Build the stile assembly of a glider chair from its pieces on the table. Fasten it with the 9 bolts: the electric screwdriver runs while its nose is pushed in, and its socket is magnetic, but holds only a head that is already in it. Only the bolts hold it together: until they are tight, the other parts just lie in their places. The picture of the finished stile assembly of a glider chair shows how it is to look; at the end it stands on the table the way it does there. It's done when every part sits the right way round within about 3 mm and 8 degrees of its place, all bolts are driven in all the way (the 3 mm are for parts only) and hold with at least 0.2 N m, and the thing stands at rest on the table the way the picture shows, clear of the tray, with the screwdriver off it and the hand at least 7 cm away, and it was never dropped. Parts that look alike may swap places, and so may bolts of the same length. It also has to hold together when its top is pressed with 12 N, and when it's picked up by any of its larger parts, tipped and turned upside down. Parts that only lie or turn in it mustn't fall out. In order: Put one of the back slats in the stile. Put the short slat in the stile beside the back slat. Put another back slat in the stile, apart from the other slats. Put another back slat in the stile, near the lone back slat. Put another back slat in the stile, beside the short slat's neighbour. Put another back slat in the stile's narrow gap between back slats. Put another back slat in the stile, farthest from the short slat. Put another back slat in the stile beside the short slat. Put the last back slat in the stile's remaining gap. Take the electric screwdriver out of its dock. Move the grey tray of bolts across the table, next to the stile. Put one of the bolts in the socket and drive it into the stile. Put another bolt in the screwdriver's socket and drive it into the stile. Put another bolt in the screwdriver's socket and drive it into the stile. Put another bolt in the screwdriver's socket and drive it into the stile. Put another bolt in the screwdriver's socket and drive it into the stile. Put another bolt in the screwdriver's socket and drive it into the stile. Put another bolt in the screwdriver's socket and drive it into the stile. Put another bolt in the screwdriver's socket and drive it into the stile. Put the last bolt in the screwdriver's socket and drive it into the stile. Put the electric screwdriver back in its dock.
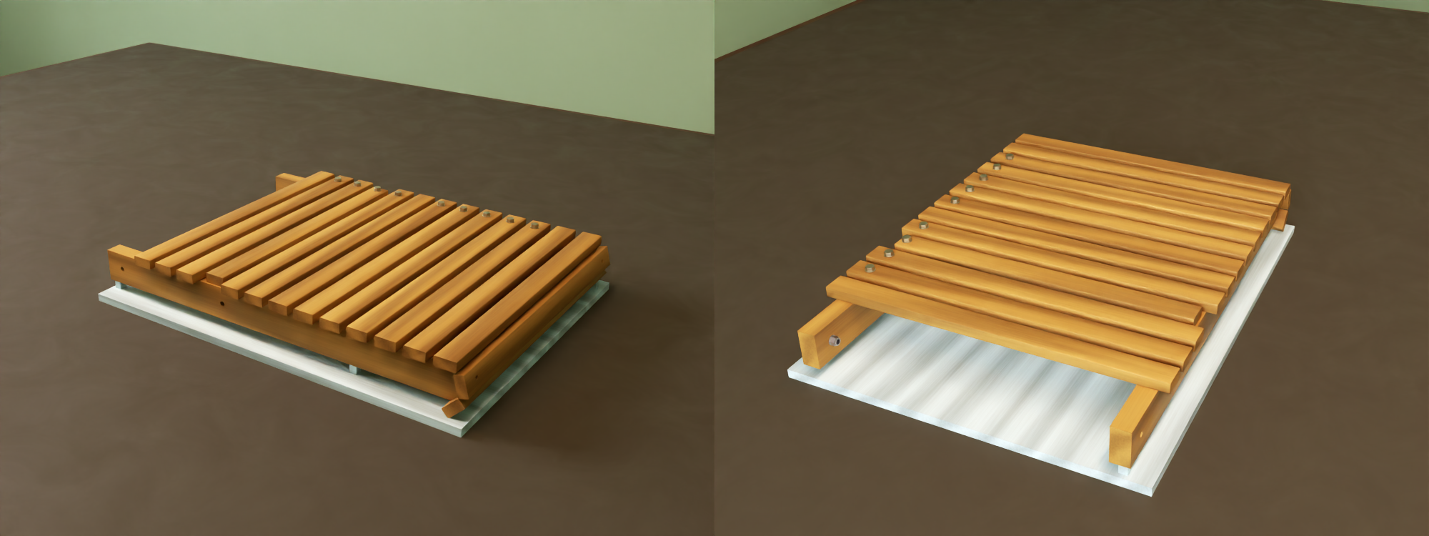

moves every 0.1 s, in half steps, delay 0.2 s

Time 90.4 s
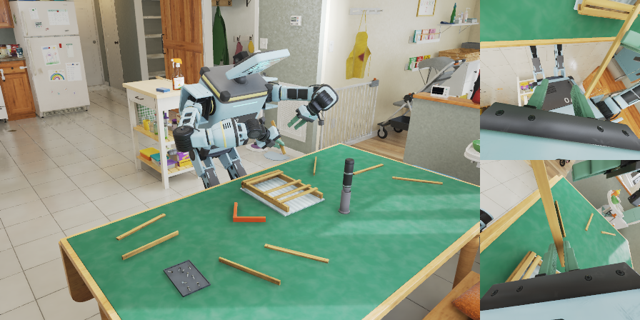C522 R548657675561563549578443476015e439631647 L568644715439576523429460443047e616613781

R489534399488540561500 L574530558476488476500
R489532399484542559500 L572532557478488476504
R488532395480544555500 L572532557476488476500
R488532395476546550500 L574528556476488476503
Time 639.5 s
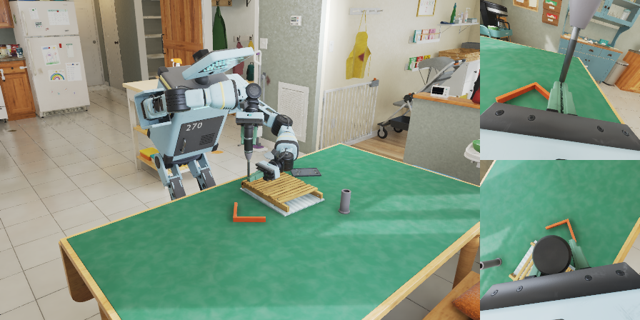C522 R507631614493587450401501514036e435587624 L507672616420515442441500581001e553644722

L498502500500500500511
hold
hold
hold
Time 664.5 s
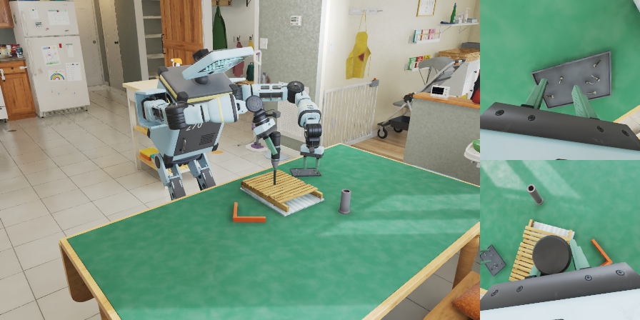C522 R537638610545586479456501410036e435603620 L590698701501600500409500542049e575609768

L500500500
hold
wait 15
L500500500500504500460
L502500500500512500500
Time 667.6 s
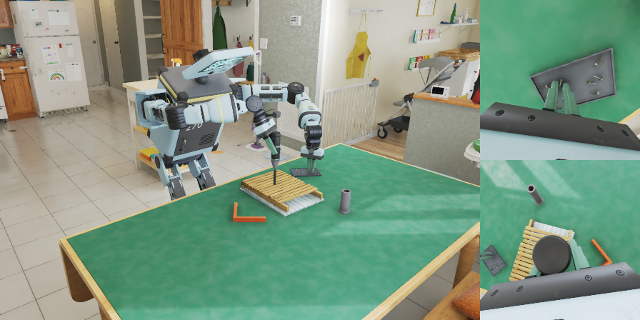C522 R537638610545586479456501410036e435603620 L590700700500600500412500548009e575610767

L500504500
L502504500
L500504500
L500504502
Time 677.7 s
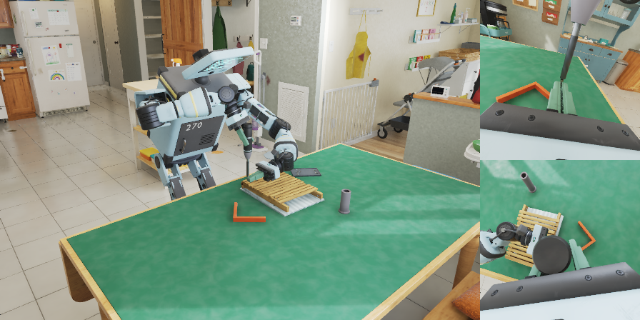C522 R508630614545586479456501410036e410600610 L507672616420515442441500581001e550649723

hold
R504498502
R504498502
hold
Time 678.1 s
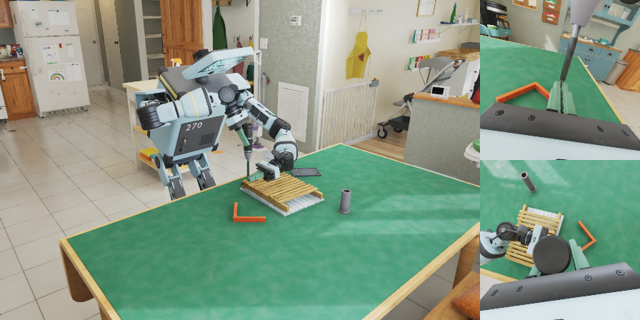C522 R508630614545586479456501410036e410600610 L507672616420515442441500581001e550649723

R500500500
hold
R498500498
hold
R496500500
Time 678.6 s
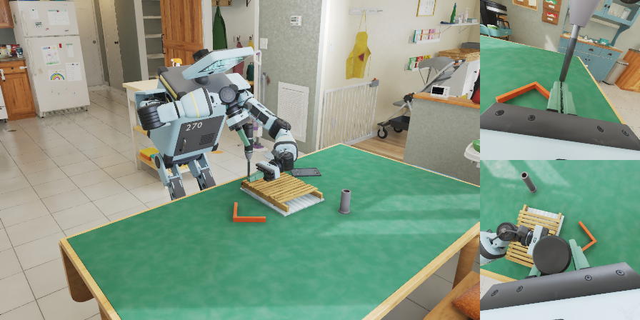C522 R509630615545586479456501410036e410600610 L507672616420516442441500581001e550649723

R494498500
R496500500
R498500502
R500500504 L500498500
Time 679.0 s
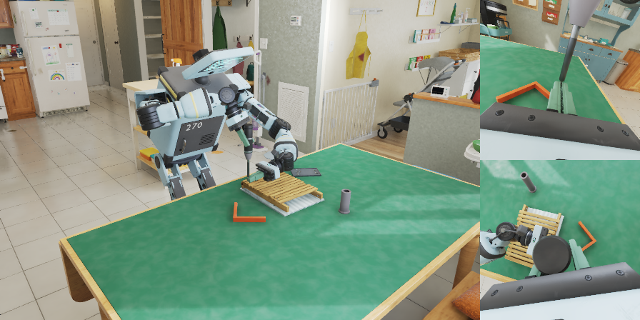C522 R508631614546586479456501410036e410600610 L507672616420516442441500581001e550649723

hold
R502498502
R504500502
R502500502
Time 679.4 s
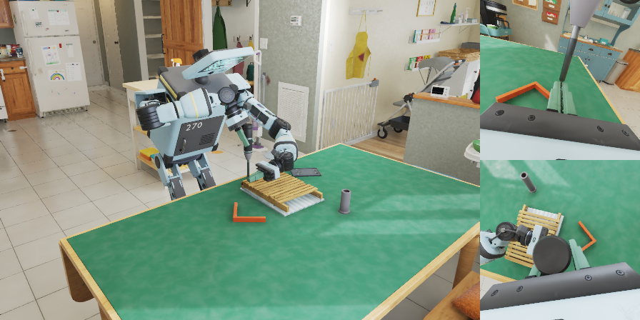C522 R508631615546586478456500410036e410600610 L507672616420516442441500581001e550649723

hold
R498498500
hold
hold
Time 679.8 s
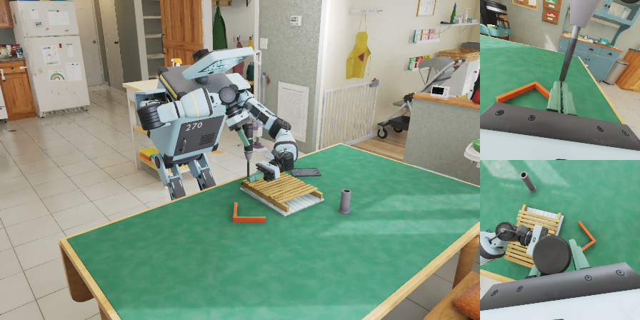C522 R509631615545586478456500410036e410600610 L507672616420516442441500581001e550649723

hold
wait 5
Re514550497
hold
hold
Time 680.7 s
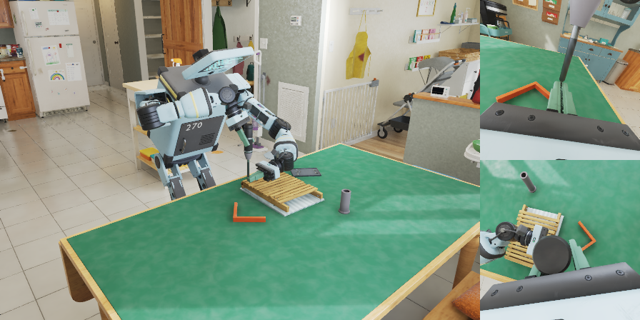C522 R508630614545586478456500410036e411604610 L507672615420516442441500581001e550649723

hold
hold
hold
hold
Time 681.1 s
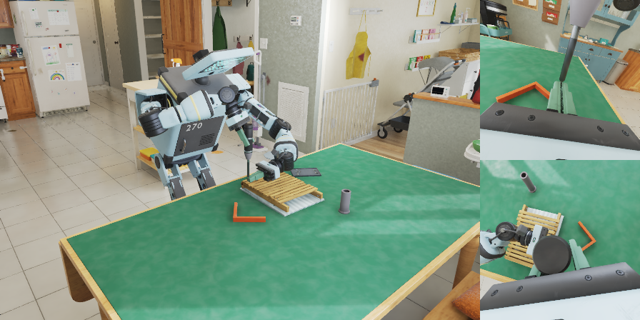C522 R508630614545586478456500410036e412606610 L507672615420516442441500581001e550649723

hold
hold
R500498500500506500500
R498498498500514500500
R498498498500522498500
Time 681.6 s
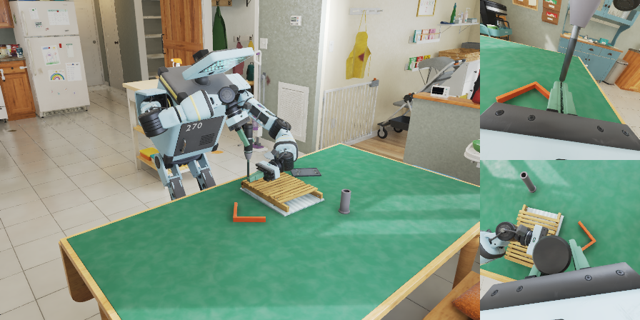C522 R508631614545586477455500411036e412606610 L507672615420516442441500581001e550650723

R498498498500528498500
R498498498500534500500
R498498498500536500500
R500498500500536500500
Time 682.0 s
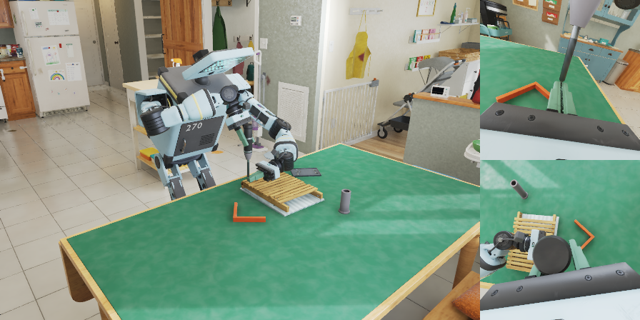C522 R508631614541586471440501420036e414605610 L507672615420516442441500581001e550650723

R500498500500536500500
R498496500500536500500
R498496498500538498500
R498496500498536498500
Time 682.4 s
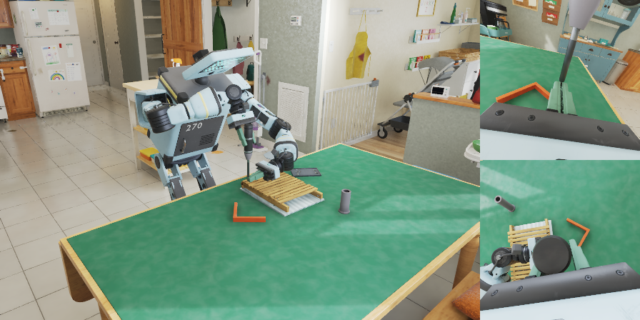C522 R508631614531587461421500439036e419603612 L507671615420515442441500581002e550650723

R498496502498536500500
R496496500500536500500e527482514
R496498500500536500500e523472516
R496498502500536500500e521466518 Le500500502
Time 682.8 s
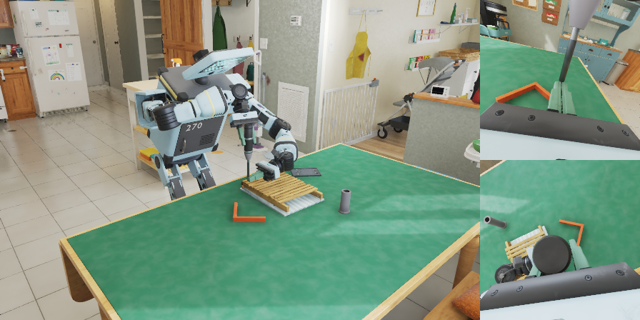C522 R507631613518586453406501466036e426600616 L507671615420515442441500581001e550649723

R496498502500538500500e523464518
R498502502500536500500e525472520 Le508510503
R500486500498536498500e522460522
R496502502500534500500e523472520
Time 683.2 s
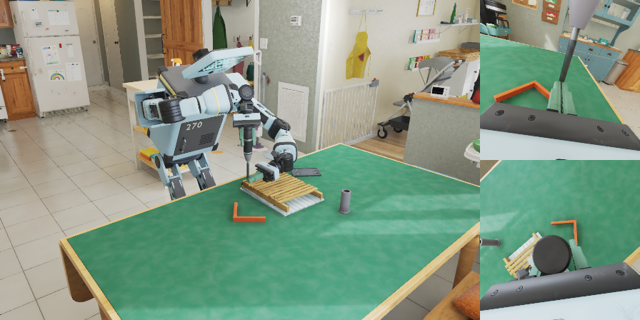C522 R507630613505586449400501493036e431593619 L507671615420515442441501581001e550649723

R498490500498528500500e516466521 Le504500502
R498502502500518500500
hold
hold
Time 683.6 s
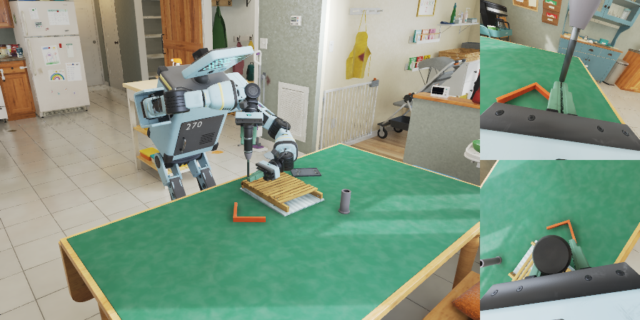C522 R506632613493586450401500514036e435589623 L507672616420515442441500581002e550650723

L498502502
R500498500
hold
L500502500500500500514
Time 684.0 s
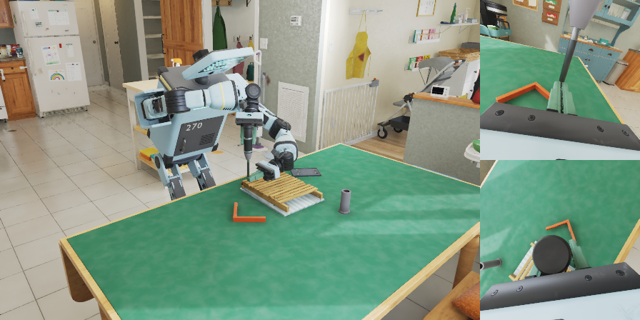C522 R506631613493586450401501514036e435588623 L507671615420515442441500581001e550649723

L500502500500500500511
hold
hold
hold
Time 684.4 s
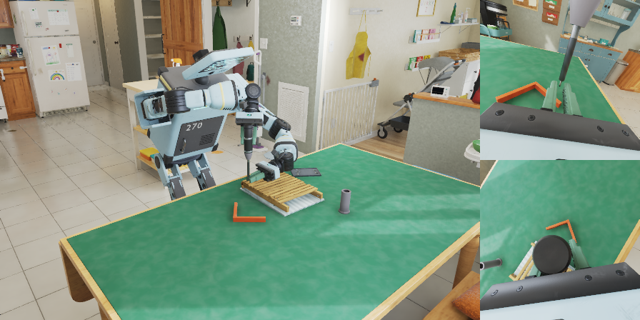C522 R506630613494586450401501514036e435588623 L507672615420515442441500581012e550650723

R500494500e500486504 L500500502
R500488500 L504500504
R502478502e499474510 L513498509
R506478502502494500500 L525502514502500496497
R512480503504482500500 L539504521507500488507
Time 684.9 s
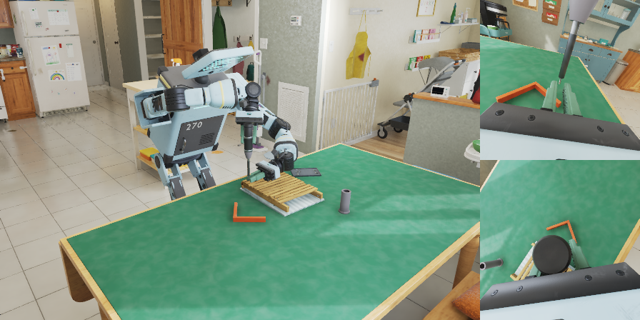C522 R506629613494586450401501514036e435586624 L507672616420515442441500581012e550649723

R522490502506470502500 L552514528513500481504
R536504501508452503500 L566528533520500473500
R548516503508438501500 L570538535524500470490
R556526504506426498500 L562542529522500470500
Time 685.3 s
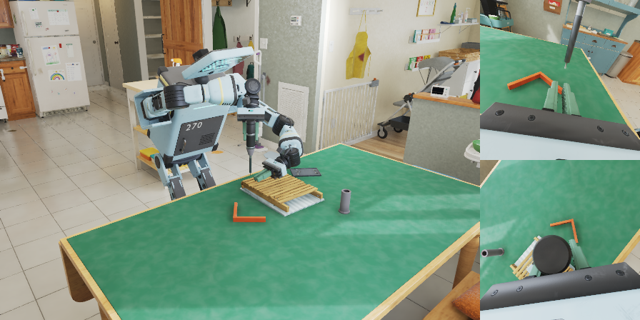C522 R510626613501588452400500497036e434584624 L517674621422527443441500581005e555646727

R560530504504420498500 L547540519518500475500
R560532502500420496500 L527536510511500483500
R560530502496422494500 L512530505507500490500
R552532504492432493500 L500522500
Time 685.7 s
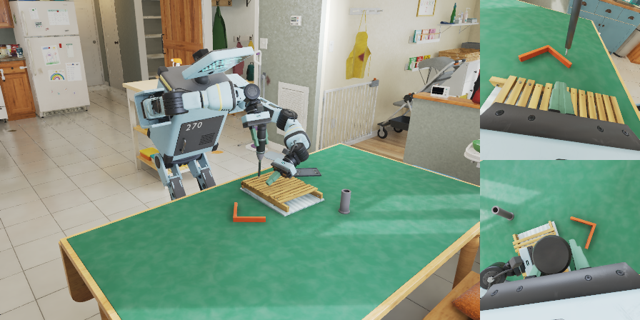C522 R522633614525590464417501445036e433589622 L529683627430550449441500581000e560638730

R542534503492446493500 L498516498
R526532502494464494500
R514526503498478496500 L500502500
R506518502500490498500
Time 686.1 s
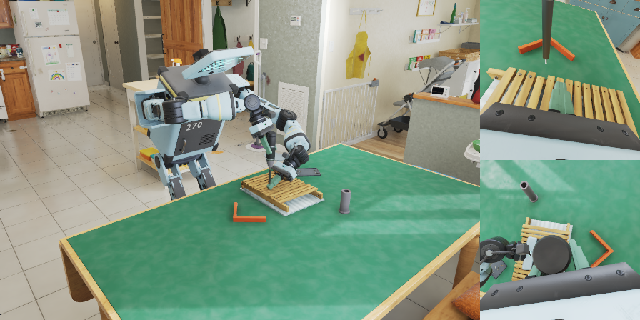C522 R533640614543587476450501414036e433597619 L529687627431553450441500581000e559639728

R500510500e498500498
Le502492498
R498498502
hold
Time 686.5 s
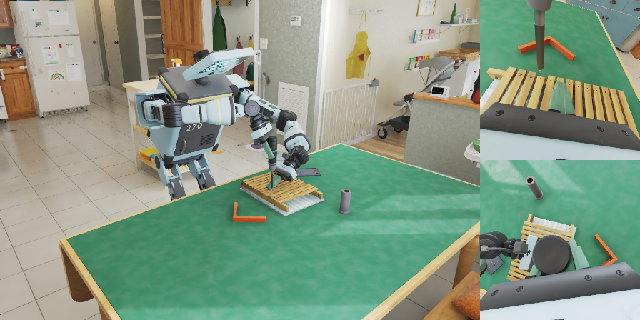C522 R534645615546586478456501410036e432601618 L529688627431553450441500581000e559639728

hold
hold
L500498500
hold
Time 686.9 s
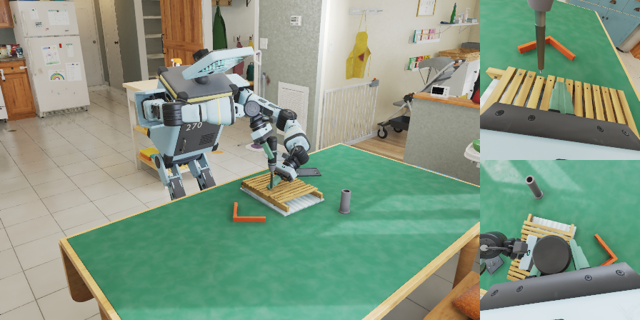C522 R534644615546586478456501410036e432599619 L529687627432553450441500581000e559638728

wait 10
R498504500 L498502500
R498512498 L498506500
R498518498 L498508500
R498518498 L500506500
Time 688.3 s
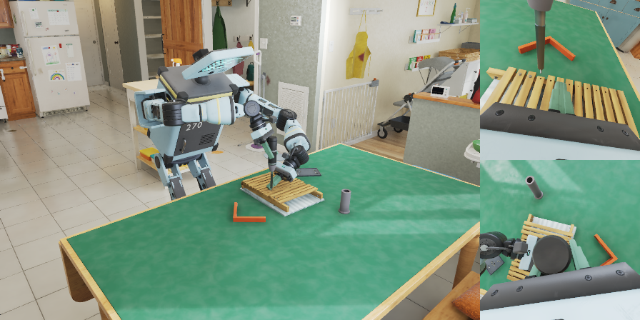C522 R534645615546586478456501410036e432600619 L529687627432553450441500581000e559638728

R498514498 L500504500
R498508500
hold
hold
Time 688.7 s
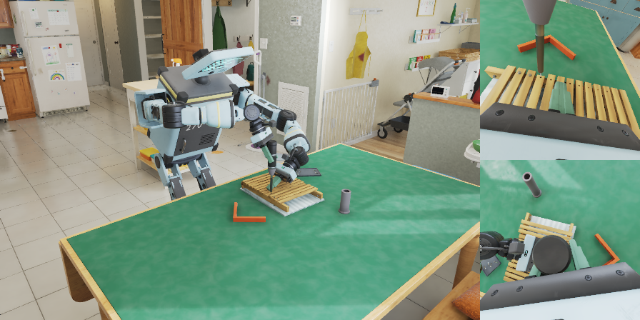C522 R534649614546586478456501410036e432602618 L529689627432553450441500581000e559639728

hold
hold
hold
hold
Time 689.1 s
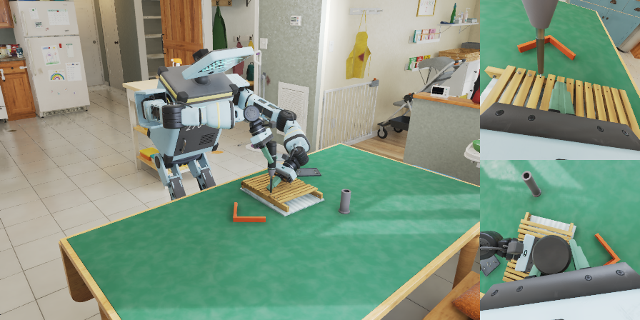C522 R533649614546586478456501410036e432602618 L529689627431553450441500581000e558639728

hold
hold
hold
hold
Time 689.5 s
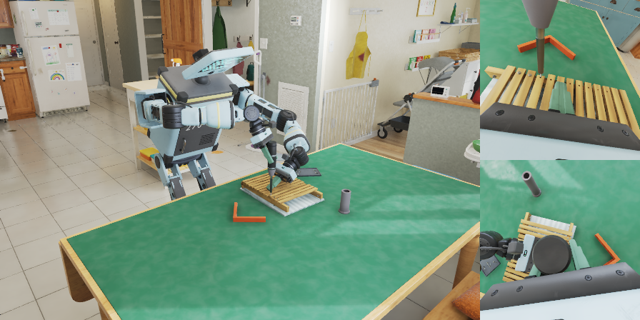C522 R533649614546586478456501410036e432602618 L529689627431553450441500581000e558639728

hold
hold
hold
R500498500
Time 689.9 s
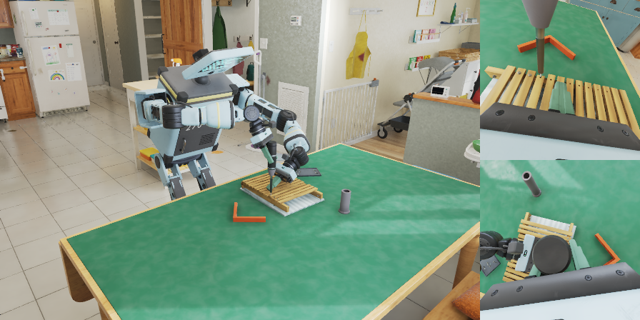C522 R533649614546586478456501410036e432602618 L529689627431553450441500581000e558639728

R500500500
R502502500
hold
hold
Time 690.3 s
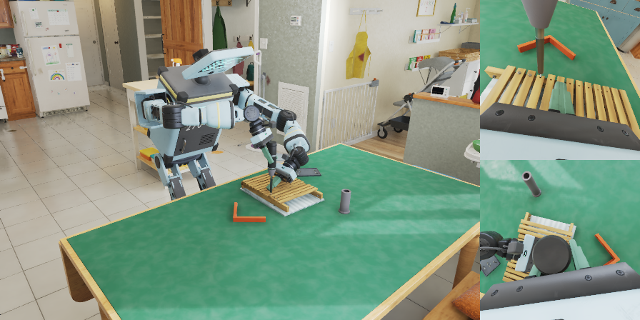C522 R533649614546586478456501410036e432602618 L529689627431553450441500581000e558639728

R498498502
hold
R496498500
R498500498
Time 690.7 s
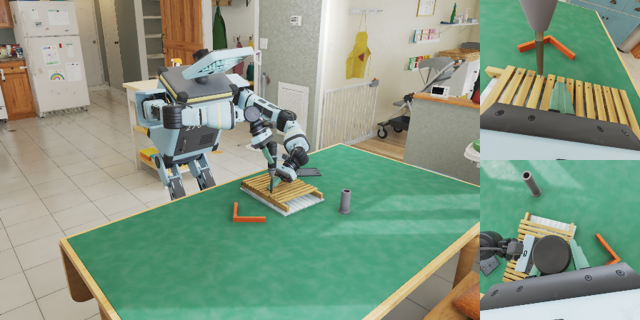C522 R534650614546586478456501410036e432602618 L529689627431553450441500581000e558639728

R500500496
R502500498498500500500
R502498500
R502498502
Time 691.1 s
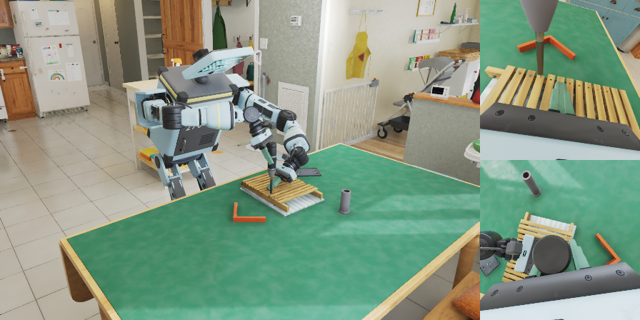C522 R533650614546586479456501410036e432603618 L529689627431553450441500581000e558639728

R502498502
R500500504
R498500504
hold
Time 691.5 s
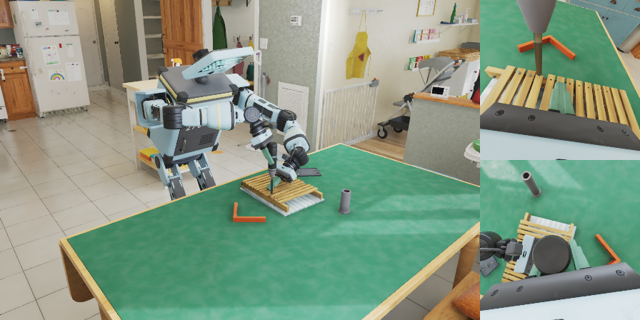C522 R534651614546586478456500410036e432603618 L529689627431553450441500581000e558639728

R498498498
R498500498
hold
R500502500
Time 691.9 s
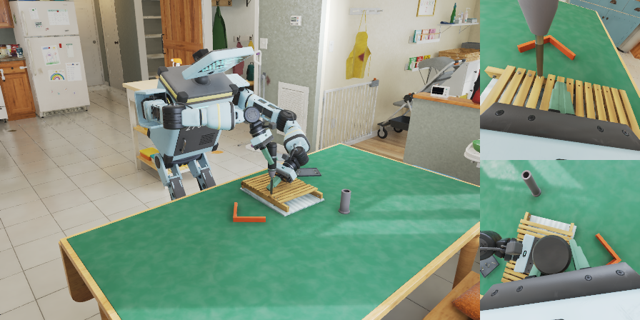C522 R534651614546586478456501410036e432603618 L529689627431553450441500581000e558639728

hold
hold
R500498500
R500500500
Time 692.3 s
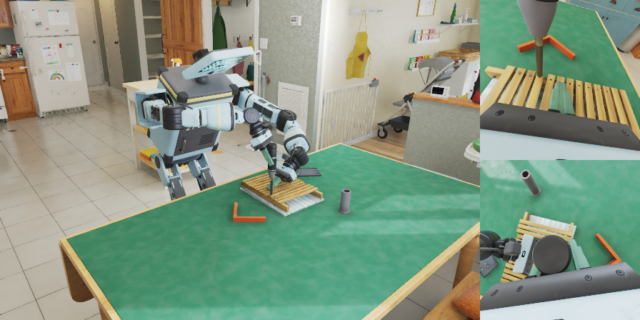C522 R534652614546586478456501410036e432603618 L529689627431553450441500581000e558639728

hold
R500502502
hold
hold
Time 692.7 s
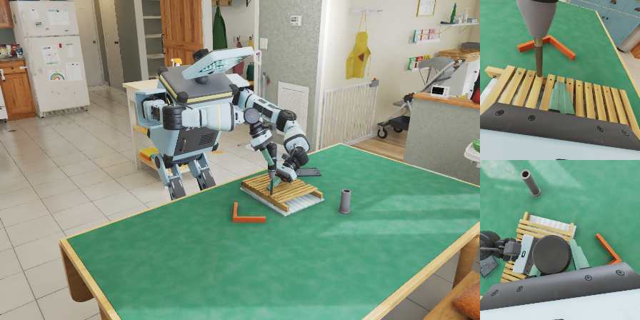C522 R534652614546586478456501410036e432603618 L529689627431553450441500581000e558639728

hold
R500500500
hold
hold
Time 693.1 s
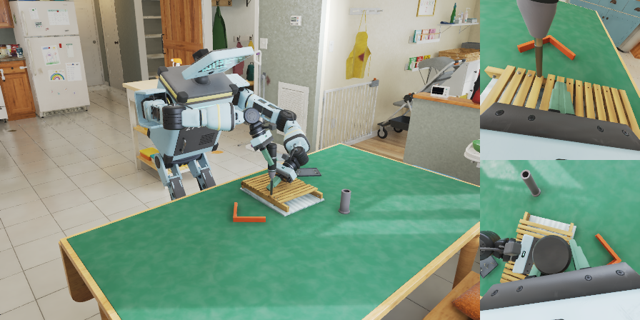C522 R534652614546586477456500410036e432603618 L529689627431553450441500581000e558639728

hold
hold
hold
hold
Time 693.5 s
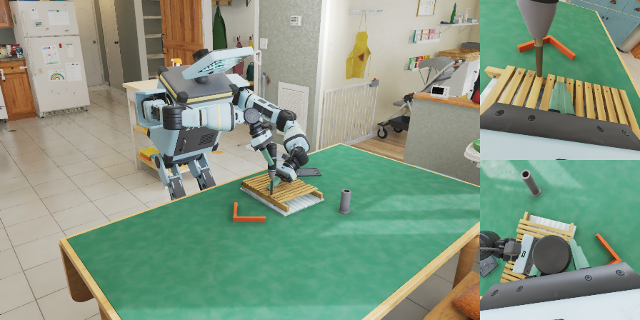C522 R534652614546586477456500410036e432603618 L529689627431553450441500581000e558639728

hold
R500500498
hold
R500498498
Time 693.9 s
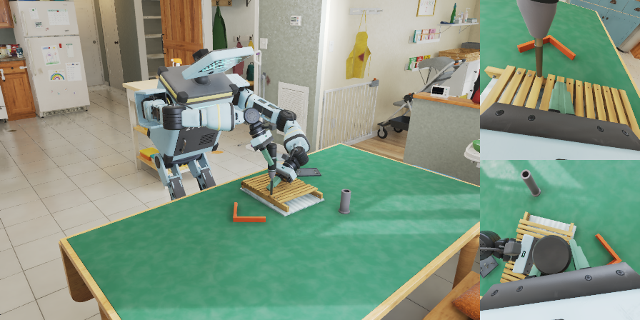C522 R534652614546586477456500410036e432603618 L529689627431553450441500581000e558639728

R500498498
hold
R500498500
R500500502
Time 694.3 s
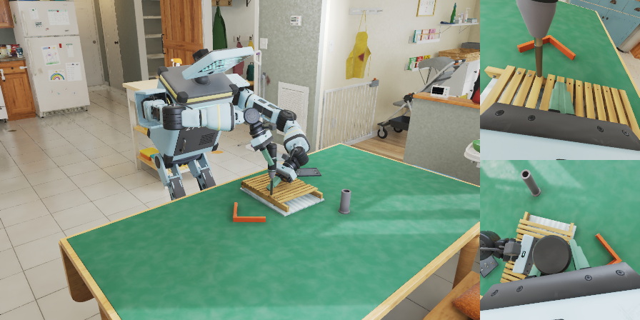C522 R534652614546586478456501410036e432603618 L529689627431553450441500581000e558639728

R498500504
R498498504
R498500504
hold
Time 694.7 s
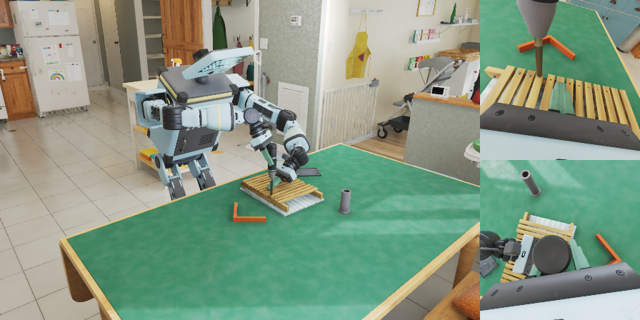C522 R534652615546586477456500410036e432603618 L529689627431553450441500581000e558639728

R498498502
R498498500
R500498498
hold
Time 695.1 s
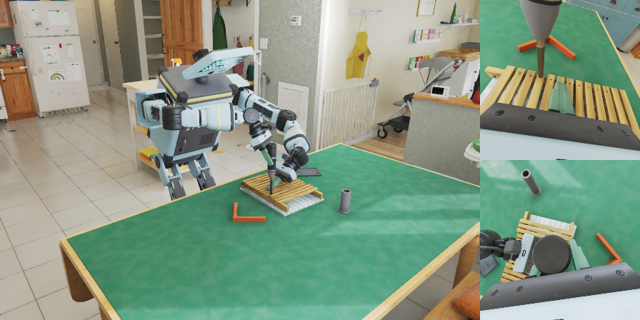C522 R533652615546586478456500410036e431603618 L529689627431553450441500581000e558639728

hold
hold
hold
Re502552496
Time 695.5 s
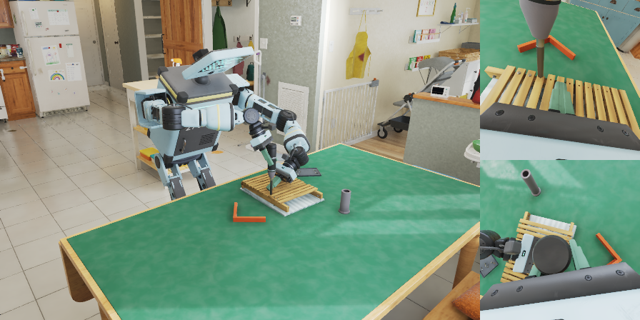C522 R533652615546586478456501410036e432603618 L529689627431553450441500581000e558639728

hold
hold
hold
hold
